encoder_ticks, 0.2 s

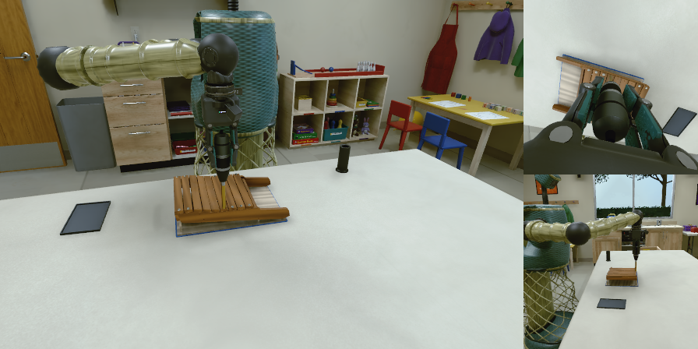R joints 91 31 96 99 92 97 -123, 749 -32 211, 0 0 -100, 18 -98 0, 35. Torso joints 579. Base. Camera 1463 4 517, -89 8 -45, 8 100 2
3089,2401,3145,3169,3098,3153,652,35,579,0,0,2048

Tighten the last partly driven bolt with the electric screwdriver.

3087,2402,3143,3170,3094,3150,652,25,579,0,0,2048
